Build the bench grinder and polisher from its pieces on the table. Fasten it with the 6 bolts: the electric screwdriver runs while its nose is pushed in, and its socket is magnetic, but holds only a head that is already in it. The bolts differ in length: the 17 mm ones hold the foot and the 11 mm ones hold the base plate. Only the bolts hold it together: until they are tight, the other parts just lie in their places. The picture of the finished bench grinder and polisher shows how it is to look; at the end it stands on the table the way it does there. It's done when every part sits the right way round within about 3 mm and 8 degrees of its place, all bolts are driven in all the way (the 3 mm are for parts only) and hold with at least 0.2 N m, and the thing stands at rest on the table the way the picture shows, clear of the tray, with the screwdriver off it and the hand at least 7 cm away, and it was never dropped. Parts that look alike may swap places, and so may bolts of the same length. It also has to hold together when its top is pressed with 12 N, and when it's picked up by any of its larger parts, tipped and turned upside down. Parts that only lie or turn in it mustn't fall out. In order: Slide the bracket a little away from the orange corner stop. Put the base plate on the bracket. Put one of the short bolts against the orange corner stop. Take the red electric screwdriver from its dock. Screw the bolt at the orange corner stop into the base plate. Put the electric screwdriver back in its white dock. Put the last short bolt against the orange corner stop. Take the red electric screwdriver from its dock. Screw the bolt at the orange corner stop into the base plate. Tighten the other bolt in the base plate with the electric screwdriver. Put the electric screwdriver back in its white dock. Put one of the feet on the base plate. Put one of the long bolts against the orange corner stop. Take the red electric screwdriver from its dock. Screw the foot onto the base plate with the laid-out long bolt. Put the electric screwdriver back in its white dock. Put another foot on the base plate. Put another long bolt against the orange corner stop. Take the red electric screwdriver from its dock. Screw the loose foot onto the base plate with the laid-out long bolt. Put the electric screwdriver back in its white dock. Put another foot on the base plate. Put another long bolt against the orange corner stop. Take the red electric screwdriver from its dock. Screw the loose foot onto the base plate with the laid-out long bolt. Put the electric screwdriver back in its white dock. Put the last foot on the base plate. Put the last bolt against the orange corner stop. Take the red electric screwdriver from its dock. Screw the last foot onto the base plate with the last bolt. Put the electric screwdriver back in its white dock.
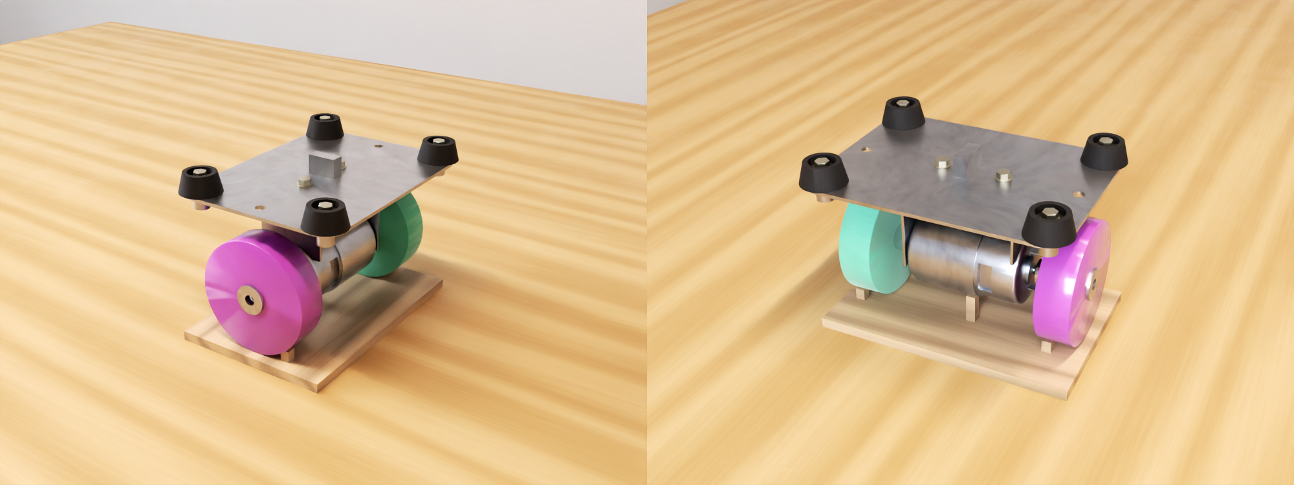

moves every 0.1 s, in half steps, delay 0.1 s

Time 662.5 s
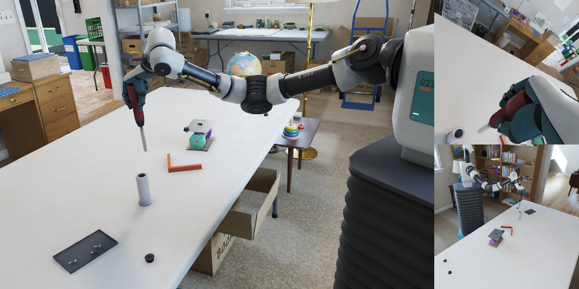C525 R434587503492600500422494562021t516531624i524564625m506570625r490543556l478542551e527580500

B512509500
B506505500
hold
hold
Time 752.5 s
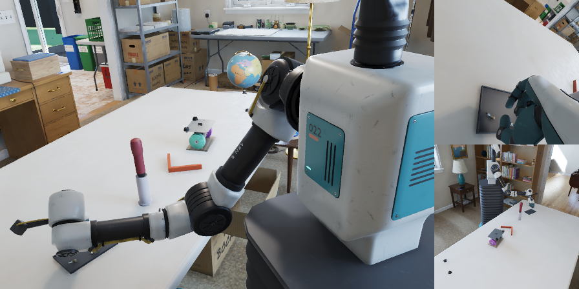C525 R400659429499600502455498589004t518533606i518561608m506543574r490540566l479539559e492619416

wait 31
R502498498
R500506498500504500500
R496518497500508500500
R493532496500512500500
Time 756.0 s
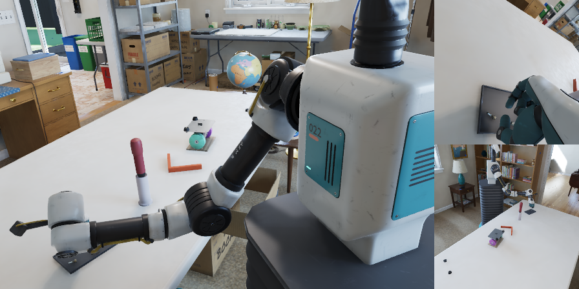C525 R399661429499600502457498590004t518533606i518561608m506543574r490540566l479539559e491618415

R493538494500514500500
R497536495500510500500
R499526496500506502500
R502516498
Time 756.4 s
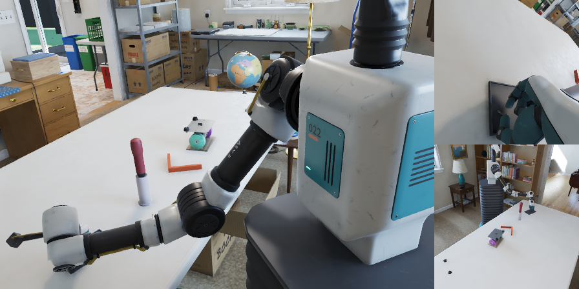C525 R398669428500600502464498593004t518533606i518561608m506543574r490540566l479539559e488616411

R502506500
hold
R502496500500500500500
R502496498
hold
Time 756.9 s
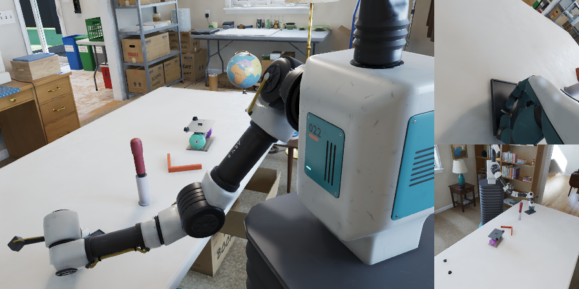C525 R398670428499600502464498593004t518533606i518561608m506543574r490540566l479539559e488616411

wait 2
R502498500
R502502500
R502502498
R502502498
R502496498
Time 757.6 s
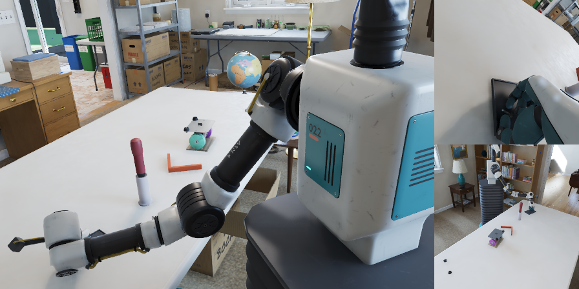C525 R398671428499600502464498593004t518533606i518561607m506543574r490540566l479539559e488616411

hold
Ri500499500
hold
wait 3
R502498498
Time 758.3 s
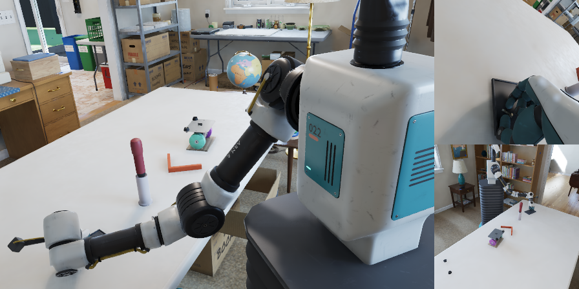C525 R398671428499600502464498593004t518533606i518560608m506543574r490540566l479539559e488616411

R502502498
Rt500505500i500495500
R504502499
hold
Ri501496500
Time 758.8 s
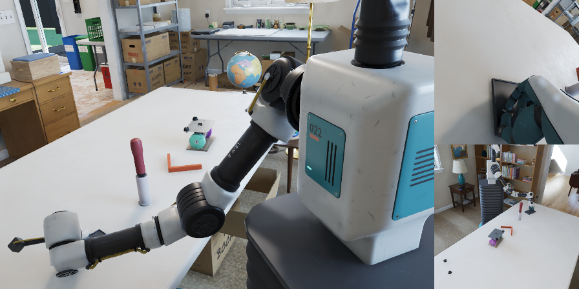C525 R398671428499600502464498593000t518537606i519556607m506543574r490540566l479539559e488616411

Ri501496500
Rt500502500i500496500
Rt500500501i499501501
Rt500501499i500499500r500500499
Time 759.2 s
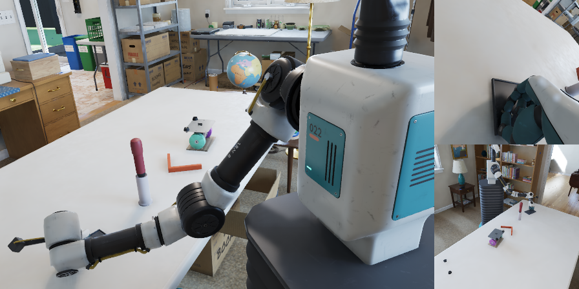C525 R398671428499600502464498593000t518538606i519553607m506543574r490540566l479539559e488616411

Rt500503498i500498499m500500497r500500497l500501498
Rl501500497
R504500499i500497499m500500497r500500497l501500497
R504492499m500500497r500500497l500500498
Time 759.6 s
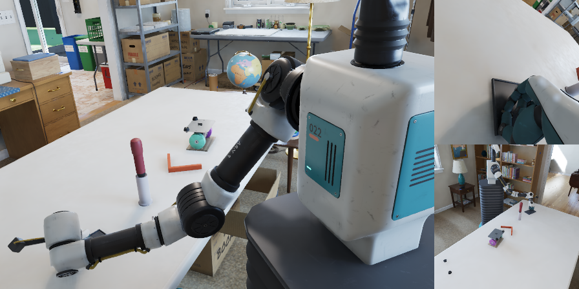C525 R398671428499600502464498593000t517539605i519553607m506543571r490540563l479539557e488616411

R502484498m500500497r500500497l500501498
R502478498m500500497r500501498l500501498
R500476498t501504499i501496498m500500497r500501498l500501498
R502478500m500500497r500501498l500501498
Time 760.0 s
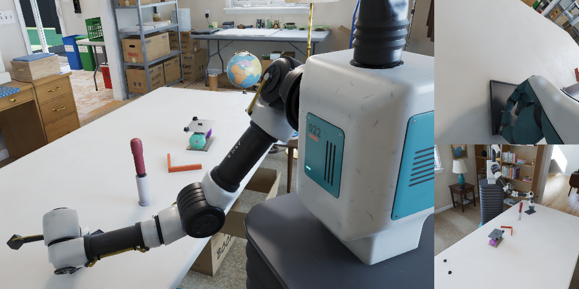C525 R398668428499600502464498593000t517539605i519552607m507543567r490541560l479540554e488617411

R502480500m500500497r500501497l500501498
R502488498i501495497m500501498l500501498
R502494498m500501498r500501498
Rt500504498
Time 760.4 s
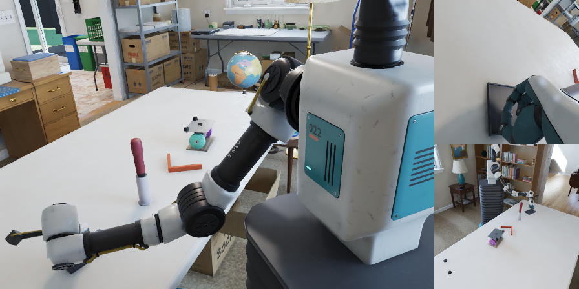C525 R398666428499600502464498593000t518539606i520552608m507544564r490542557l478542552e488616412

Rm500501499r499501499
hold
hold
Rr500501499
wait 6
Rt501504498
hold
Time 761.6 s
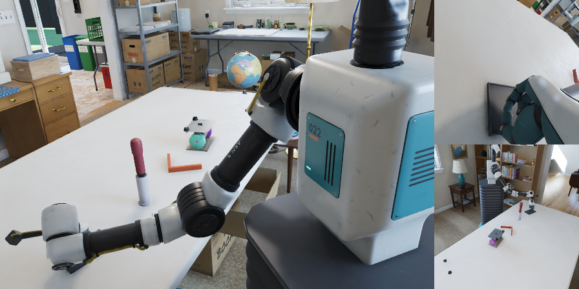C525 R398666428499600502464498593000t518539606i520552608m507545563r490543556l478542551e488616412

hold
hold
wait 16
R502494498
R502492500t501504499
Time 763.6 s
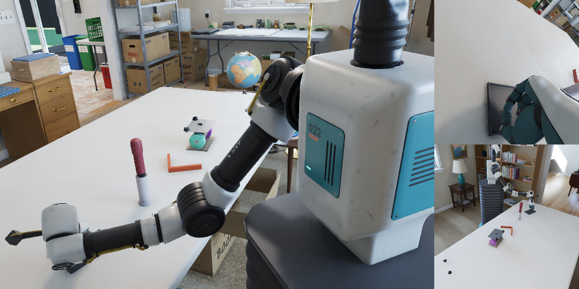C525 R398666428499600502464498593000t518539606i520552608m507545563r490543556l478542551e488616412

R503490507500502502500
R504484519499504504500
R509478537498508508500
R514472560499512514500
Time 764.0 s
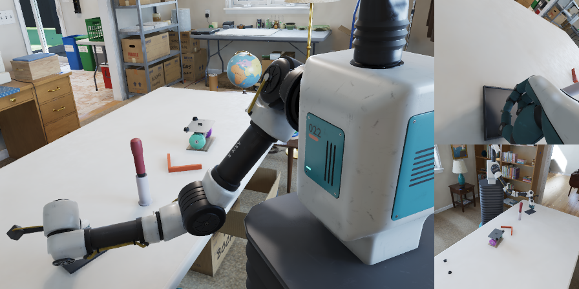C525 R398663432496600501467498594000t518539606i520552608m507545563r490543556l478542551e489617415

R519466579500514518500
R528458591500514520500
R541454592500512520500i501494496
R553452590500508518500
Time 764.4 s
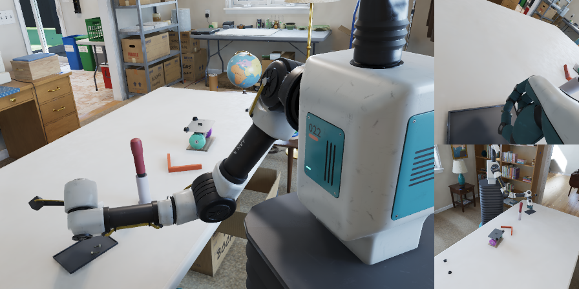C525 R403656451482598502477494597000t518539606i520552608m507545563r490543556l478542551e498619433

R563454580501504515500
R577460563502498509500
R589470543504492503500
R596484520503486495500
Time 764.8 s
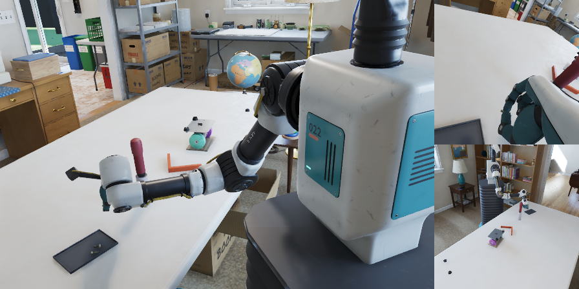C525 R418648465475597503477491597000t518539606i520552608m507545563r490543556l478542551e514613460

R599498504501484486500
R602510492500484478500
R598518487501484476500
R587520485501488476500
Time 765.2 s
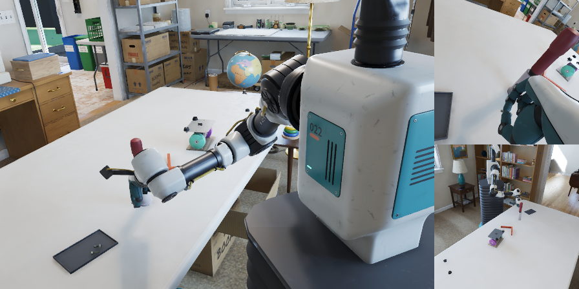C525 R440650464487599502464493593000t518539606i520552608m507545563r490543556l478542551e526596480

R570516488500490478500
R549512492499494484500
R530506494500496490500
R513502495
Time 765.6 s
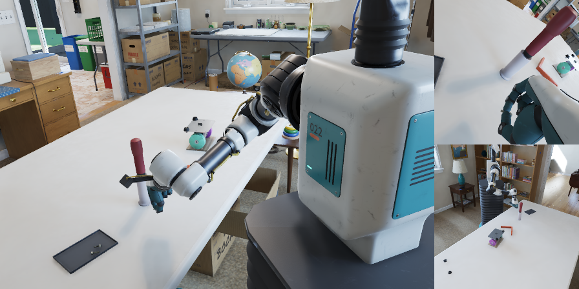C525 R452653462498600501459498591000t518539606i520552608m507545563r490543556l478542551e528588485

hold
R498498498
hold
hold
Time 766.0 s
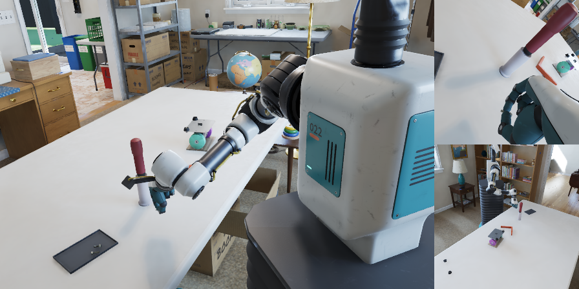C525 R453653462499600502459498591000t518539606i520552608m507545563r490543556l478542551e527587486

hold
B498499500
B494496500
B490493500
B486490500
